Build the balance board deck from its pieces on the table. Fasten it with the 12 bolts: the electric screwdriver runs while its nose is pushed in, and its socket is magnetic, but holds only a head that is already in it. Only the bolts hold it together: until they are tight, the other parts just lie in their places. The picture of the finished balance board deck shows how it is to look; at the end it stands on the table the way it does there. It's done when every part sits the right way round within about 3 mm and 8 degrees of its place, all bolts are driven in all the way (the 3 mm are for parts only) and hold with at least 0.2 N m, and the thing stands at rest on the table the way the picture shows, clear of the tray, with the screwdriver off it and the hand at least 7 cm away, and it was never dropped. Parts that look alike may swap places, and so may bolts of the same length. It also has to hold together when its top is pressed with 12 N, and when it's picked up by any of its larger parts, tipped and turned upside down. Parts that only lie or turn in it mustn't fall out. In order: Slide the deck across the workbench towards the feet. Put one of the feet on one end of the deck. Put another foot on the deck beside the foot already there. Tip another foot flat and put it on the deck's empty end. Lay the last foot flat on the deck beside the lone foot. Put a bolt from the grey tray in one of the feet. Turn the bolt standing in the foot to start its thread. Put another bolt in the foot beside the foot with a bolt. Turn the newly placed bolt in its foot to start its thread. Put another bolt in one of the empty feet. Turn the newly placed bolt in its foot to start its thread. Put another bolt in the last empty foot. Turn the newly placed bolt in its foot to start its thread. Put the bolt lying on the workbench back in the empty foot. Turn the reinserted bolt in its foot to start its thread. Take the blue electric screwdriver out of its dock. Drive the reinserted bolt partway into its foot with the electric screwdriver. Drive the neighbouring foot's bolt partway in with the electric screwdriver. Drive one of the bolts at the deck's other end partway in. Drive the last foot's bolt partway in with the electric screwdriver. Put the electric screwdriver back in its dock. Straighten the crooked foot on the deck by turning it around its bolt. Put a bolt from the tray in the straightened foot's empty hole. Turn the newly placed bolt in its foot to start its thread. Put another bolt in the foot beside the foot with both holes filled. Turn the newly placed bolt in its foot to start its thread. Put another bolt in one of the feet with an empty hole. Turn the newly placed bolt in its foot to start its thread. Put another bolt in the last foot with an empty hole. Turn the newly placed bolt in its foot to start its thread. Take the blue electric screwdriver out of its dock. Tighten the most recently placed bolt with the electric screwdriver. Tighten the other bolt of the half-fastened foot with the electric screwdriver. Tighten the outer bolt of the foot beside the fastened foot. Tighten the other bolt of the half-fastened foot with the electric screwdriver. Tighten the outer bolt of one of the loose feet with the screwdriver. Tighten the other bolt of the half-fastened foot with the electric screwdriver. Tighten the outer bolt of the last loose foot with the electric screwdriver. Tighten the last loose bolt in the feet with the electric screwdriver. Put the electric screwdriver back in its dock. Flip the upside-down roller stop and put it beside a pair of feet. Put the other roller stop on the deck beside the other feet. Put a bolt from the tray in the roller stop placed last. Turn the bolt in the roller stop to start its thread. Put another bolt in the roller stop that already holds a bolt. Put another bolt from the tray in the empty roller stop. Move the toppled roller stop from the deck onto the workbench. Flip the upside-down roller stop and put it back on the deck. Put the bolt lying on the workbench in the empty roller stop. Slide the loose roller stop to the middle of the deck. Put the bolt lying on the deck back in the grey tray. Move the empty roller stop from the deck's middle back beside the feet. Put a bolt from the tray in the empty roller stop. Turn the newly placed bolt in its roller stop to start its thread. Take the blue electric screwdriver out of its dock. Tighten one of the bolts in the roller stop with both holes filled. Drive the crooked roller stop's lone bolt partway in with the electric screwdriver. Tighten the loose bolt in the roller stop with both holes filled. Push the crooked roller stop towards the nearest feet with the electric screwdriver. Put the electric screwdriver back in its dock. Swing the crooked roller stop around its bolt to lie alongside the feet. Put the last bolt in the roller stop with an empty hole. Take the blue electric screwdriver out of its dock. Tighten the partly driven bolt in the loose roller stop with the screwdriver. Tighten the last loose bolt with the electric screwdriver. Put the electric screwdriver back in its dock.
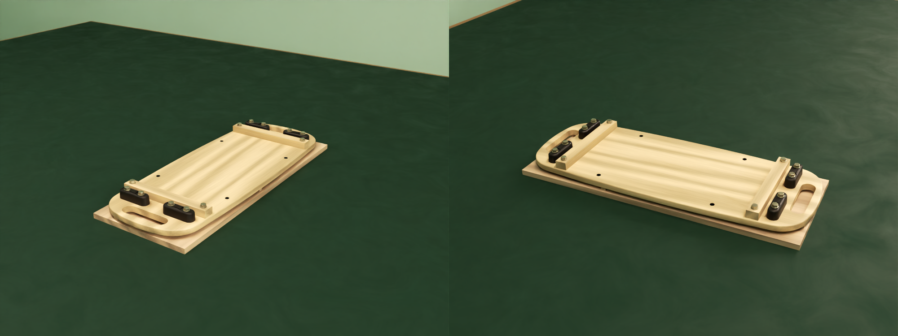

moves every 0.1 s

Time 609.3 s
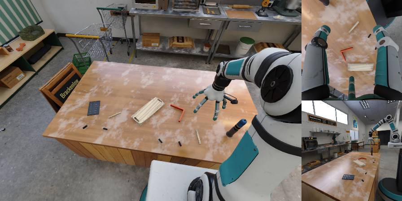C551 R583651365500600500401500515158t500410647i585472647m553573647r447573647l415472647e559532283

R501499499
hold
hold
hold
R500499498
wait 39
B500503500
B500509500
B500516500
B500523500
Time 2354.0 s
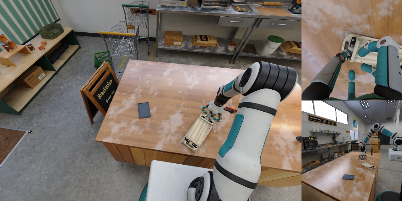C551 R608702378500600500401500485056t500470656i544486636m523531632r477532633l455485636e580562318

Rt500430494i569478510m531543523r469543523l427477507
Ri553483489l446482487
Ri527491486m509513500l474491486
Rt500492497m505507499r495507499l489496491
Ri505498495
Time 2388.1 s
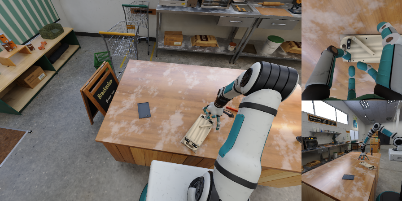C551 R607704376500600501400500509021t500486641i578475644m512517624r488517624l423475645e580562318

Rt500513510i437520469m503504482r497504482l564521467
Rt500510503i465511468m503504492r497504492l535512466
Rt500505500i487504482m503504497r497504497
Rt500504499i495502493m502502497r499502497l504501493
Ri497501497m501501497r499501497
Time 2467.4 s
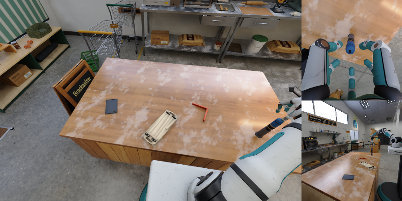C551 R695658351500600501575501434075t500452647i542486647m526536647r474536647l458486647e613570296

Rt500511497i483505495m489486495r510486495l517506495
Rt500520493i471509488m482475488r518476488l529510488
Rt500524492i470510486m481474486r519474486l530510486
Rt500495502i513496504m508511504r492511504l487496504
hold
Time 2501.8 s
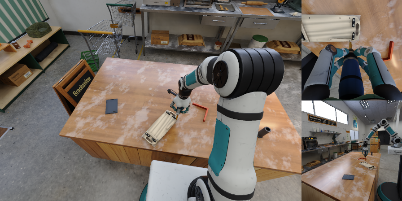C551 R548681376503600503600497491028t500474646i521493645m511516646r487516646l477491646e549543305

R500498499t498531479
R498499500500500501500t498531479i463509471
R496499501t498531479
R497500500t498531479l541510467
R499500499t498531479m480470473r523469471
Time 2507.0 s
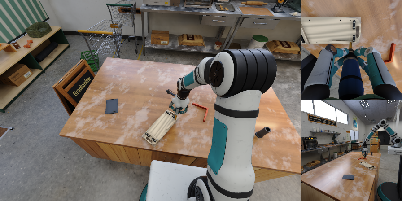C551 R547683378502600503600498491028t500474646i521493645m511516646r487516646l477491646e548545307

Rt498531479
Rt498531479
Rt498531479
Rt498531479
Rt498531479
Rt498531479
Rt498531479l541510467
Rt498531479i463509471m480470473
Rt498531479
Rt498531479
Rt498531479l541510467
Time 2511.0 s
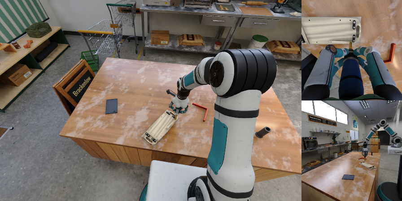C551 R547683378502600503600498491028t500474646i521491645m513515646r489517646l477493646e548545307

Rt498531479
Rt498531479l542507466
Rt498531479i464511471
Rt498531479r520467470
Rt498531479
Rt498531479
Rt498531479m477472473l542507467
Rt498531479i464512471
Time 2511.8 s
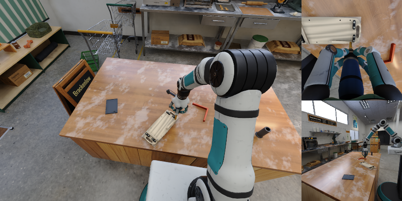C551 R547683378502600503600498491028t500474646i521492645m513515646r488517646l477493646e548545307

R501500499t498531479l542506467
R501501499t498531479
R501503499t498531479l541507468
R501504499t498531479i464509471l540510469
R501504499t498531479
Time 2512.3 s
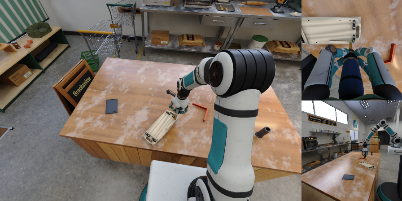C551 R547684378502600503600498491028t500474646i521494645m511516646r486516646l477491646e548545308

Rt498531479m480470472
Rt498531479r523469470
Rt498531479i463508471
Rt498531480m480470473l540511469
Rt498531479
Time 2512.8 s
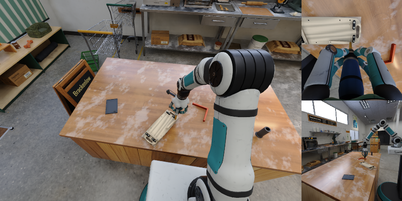C551 R547684378502600502600498491028t500474646i521493645m511516646r487516646l477491646e548546309

Rt498531480
Rt498531479
R501503498t498531479l540509468
Rt498531480i464510472l542508467
Rt498531480i464511472
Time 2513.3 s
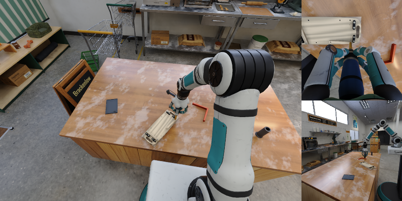C551 R547685378502600502600498491028t500474645i521491645m513515646r488517646l477493645e548546309

Rt498531480m477471473l541507468
Rt498531480
Rt498531480
Rt498531480m477472473r520467471
Rt498531480
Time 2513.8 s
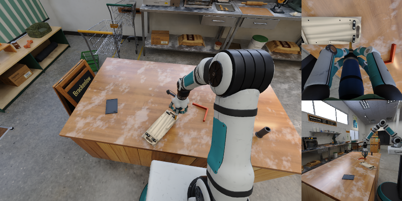C551 R547685378502600502600498491028t500474646i521492645m512515646r488517646l477493646e549546309

R501500498t498531480i464511472l541507468
R501498498t498531480
R501498498t498531480l541506469
Rt498531479r520467470l541507468
Rt498531479
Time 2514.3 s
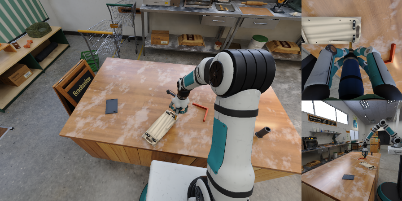C551 R547684378502600503600498491028t500474646i521493645m511516646r487516646l477491646e549545308

Rt498531479r522468470
Rt498531480m480470473l540510469
Rt498531479
Rt498531479
Rt498531480i463508472
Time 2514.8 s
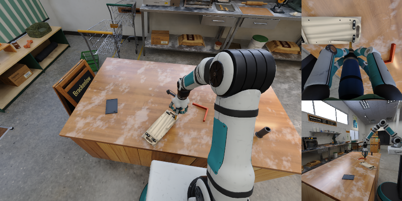C551 R547684378502600503600498491028t500474646i521494645m511516646r486516646l477491646e549545308

Rt498531480l540511469
Rt498531480
Rt498531479r523469470
Rt498531479l540511468
Rt498531480
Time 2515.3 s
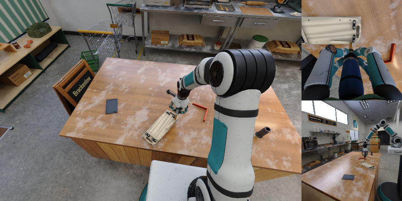C551 R547684378502600503600498491028t500474646i521493645m512516646r487516646l477492646e549545308

Rt498531479
Rt498531479l541509467
Rt498531480r520467471l542508466
Rt498531480i464511472
Rt498531480l542507467
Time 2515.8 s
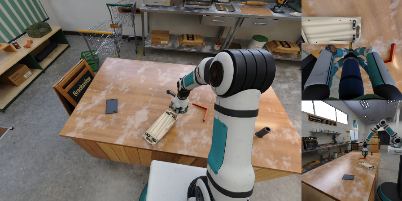C551 R547684378502600503600498491028t500474646i521491645m513515646r488517646l477493646e549545308

Rt498531479l541507467
Rt498531479m477471472r520467470
Rt498531480l541507468
Rt498531480
Rt498531480
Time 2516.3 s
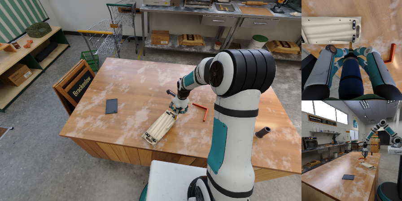C551 R547684378502600503600498491028t500474646i521492645m512515646r488517646l477492646e549545308

Rt498531479
Rt498531479m477472473
Rt498531479i464511472
Rt498531479
Rt498531480
Rt498531479m479470472l540509469
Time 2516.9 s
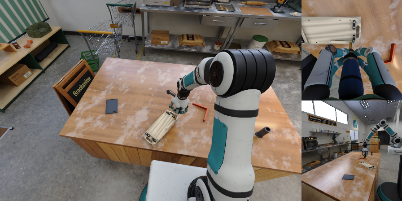C551 R547684378502600503600498491028t500474646i521494645m511516646r486516646l477491646e549545308

Rt498531479l540510469
Rt498531479
Rt498531479i464508471r523469470l539511469
Rt498531479
Rt498531480i463508472
Rt498531480l540511468
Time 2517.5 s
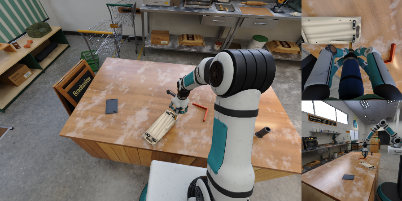C551 R547684378502600503600498491028t500474646i521493645m511516646r487516646l477491646e549545308

Rt498531479m479470472
Rt498531480
Rt498531479
Rt498531479
Rt498531480
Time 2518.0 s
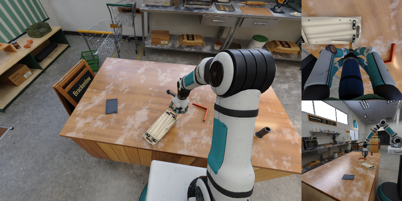C551 R547684378502600503600498491028t500474645i521492645m513515646r488517646l477493646e549545308

Rt498531480i464510472l541508467
Rt498531480l542508467
Rt498531480
Rt498531479r520467470l541508467
Rt498531480i464511472
Rt498531480
Rt498531480
Rt498531480l541507468
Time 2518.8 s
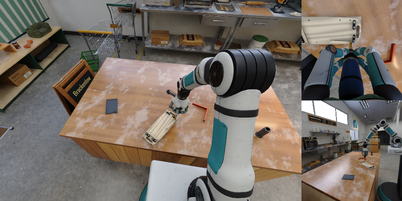C551 R547684378502600503600498491028t500474646i521492645m512515646r488517646l477493646e549545308

Rt498531480
Rt498531480
Rt498531479m477472472
Rt498531479
Rt498531479
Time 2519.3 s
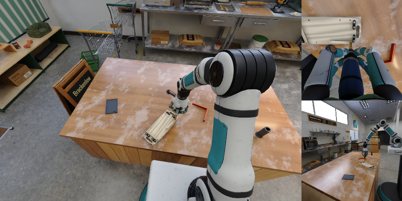C551 R547684378502600503600498491028t500474646i521492645m512515646r488517646l477492646e549545308

Rt498531480
Rt498531480l540509469
Rt498531479m479470472
Rt498531479l539511469
R498500497501500497500t498531479i464508472m480470472
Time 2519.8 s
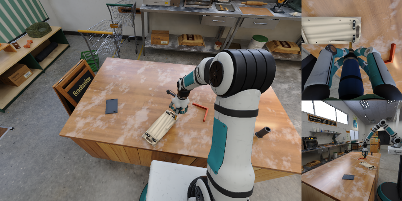C551 R547684378502600503600498491028t500474646i521494645m511516646r486516646l477491646e549545308

R491499494503500492500t498531479
R485499491505500487500t498531479
R481501489507500484500t498531480l540511468
R479503489508500482500t498531479r522469470l541512466
R478504489508500481500t498531479
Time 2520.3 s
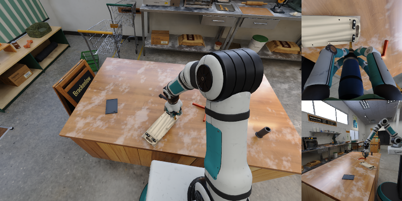C551 R541684375522597512597479490028t500474646i521493645m511516646r487516646l477491646e538544305

R481504491507500484500t498531479m479470472l540511467
R488500494505500488500t498531479
R494493495503500493500t498531480i463508472l540511468
R498486497t498531479
R500485498t498531479
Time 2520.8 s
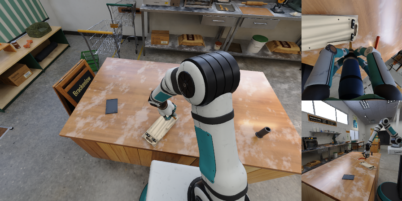C551 R534683371543588521590459487028t500474646i521493645m511516646r487516646l477491646e530545303

R501491499t498531479
Rt498531479m479470472
Rt498531479
Rt498531479l541509467
Rt498531480r521468471
Rt498531479
Rt498531479
Rt498531479
Rt498531479
Rt498531479
Rt498531479l541508467
Rt498531479i464511471r520467470
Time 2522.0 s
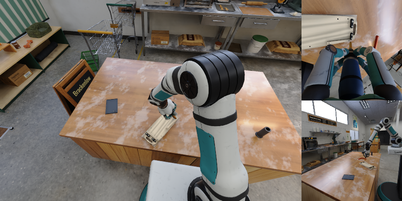C551 R534682372543588521590459487028t500474645i521492645m513515646r488517646l477493646e531544303

Rt498531479m477471472
Rt498531479
R498497494500500501500t498531479l541508468
R491497480497500506500t498531480i464510472l540508469
R484496467495500511500t498531480
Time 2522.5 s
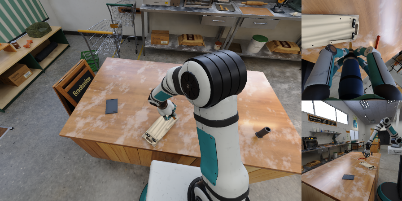C551 R532682368540590519592462488028t500474646i521493645m511516646r487516646l477491646e531543300

R482495464495500513500t498531479m479470472l540510469
R482494465494501514500t498531479l539511469
R481495465494501514500t498531479r523469470l539512469
R480495464494500514500t498531479i463508471
R480494463494500513500t498531480m480469472r523469471
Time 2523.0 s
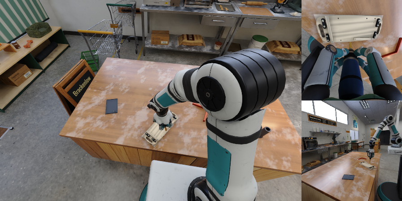C551 R521680349517598510598484490028t500474645i521493645m511516646r487516646l477491646e535536289

R482495466494500513500t498531480l540512468
R486500474495500510500t498531480i463507472
R491503483497500507500t498531480l540512467
R496502491t498531480
Rt498531480l541511467
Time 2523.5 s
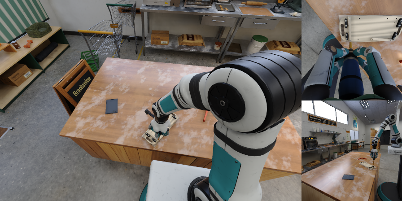C551 R514681337502600503600498491028t500474646i521491645m513515646r488517646l477493646e537533284

Rt498532479i464510472r520468471l542510466
Rt498532479
Rt498531480l542509467
Rt498531480m477471472l541509467
Rt498531480r520467471
Rt498531480
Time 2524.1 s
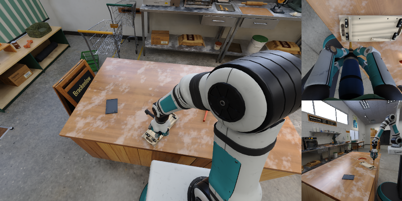C551 R514681337502600503600498491028t500474646i521492645m513515646r488517646l477493646e537533284

Rt498531480
Rt498531480l541508468
Rt498531480i464510472
Rt498531480r520467471
Rt498531480
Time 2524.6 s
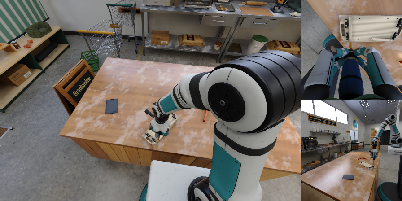C551 R514681337502600503600498491028t500474646i521492645m512515646r488517646l477492646e537533284

Rt498531480
Rt498531480i464510472
R500498500t498531480
R499499501t498531480l540510469
R498501502t498531480r522469471l539511470
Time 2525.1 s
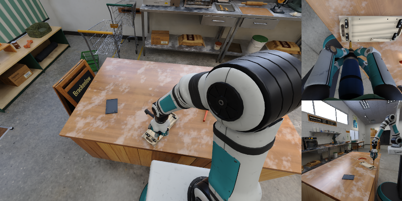C551 R513681338502600503600498491028t500474646i521494645m511516646r486516646l477491646e537534284

R498501502499500500500t498531480m480469472
R499501501t498531480l539512469
R501501500t498531479i463508471l540512468
R501502499t498531480
R501501499t498531480
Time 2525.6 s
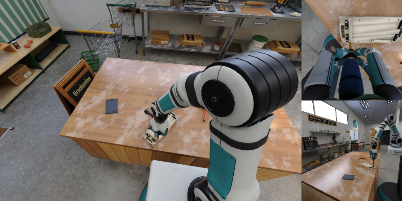C551 R513683339502600502600498491028t500474646i521493645m511516646r487516646l477491646e536535287

R500501499t498531480l539512469
R500503499t498531480
R500503498t498531480i463507471r522469471l540512468
R500503498t498531480
R501504499t498531480
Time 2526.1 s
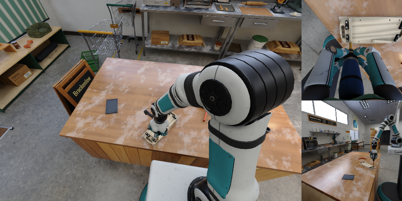C551 R512684339502600502600498491028t500474645i521491645m513515646r489517646l477493645e535535288

R502504499t498531480i463510472l541509467
R502504498t498531480l542509466
Rt498531479m477471472r519467471
Rt498531480l541508468
Rt498531480
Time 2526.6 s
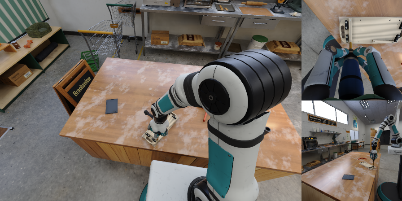C551 R512684339502600502600498491028t500474645i521491645m513515646r489517646l477493645e535535288

R502503498t498531480l540508469
Rt498531480
Rt498531480i464511472
R502502498t498531480
Rt498531479i464511471r519467471l541508468
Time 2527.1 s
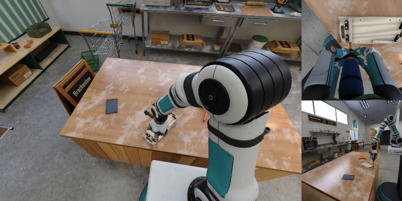C551 R513684338502600502600498491028t500474646i521492645m513515646r488517646l477493645e535535288

R502502499t498531480
R502503499t498531480l540508469
R501503499t498531480m477471472l540507470
Rt498531480
R500503499t498531480
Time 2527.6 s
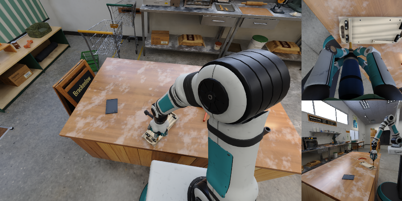C551 R512685339502600502600498491028t500474646i521492645m512515646r488517646l477492645e535536289

R500503498t498531480
Rt498531480
Rt498531480
Rt498531480
R502503498t498531480l539509470
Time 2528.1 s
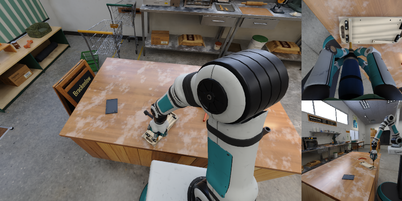C551 R512685339502600502600498491028t500474646i521494645m511516646r486516646l477490645e534536289

Rt498531480
Rt498531480m479469472l539511470
Rt498531480r522469471
Rt498531480i463508472
Rt498531479m480469471l539512470
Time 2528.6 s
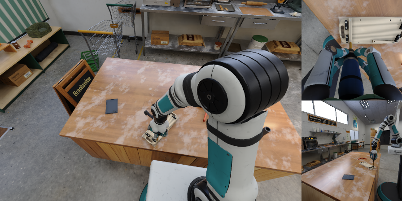C551 R512685339502600502600498491028t500474646i521493645m511516646r487516646l477491645e534536289

Rt498531479
Rt498531479
Rt498531479l539510469
R502503498t498531480l541509468
Rt498531479m477471471r519467471
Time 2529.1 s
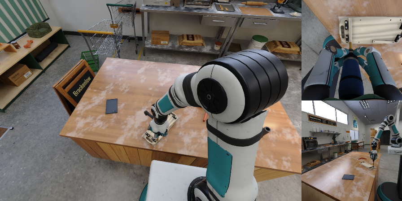C551 R513685338502600502600498491028t500474645i521492645m513515646r488517646l477493645e534536289

R501503498t498531479l541508468
Rt498531480l540508469
Rt498531479
R501503498t498531479
Rt498531479i464511471
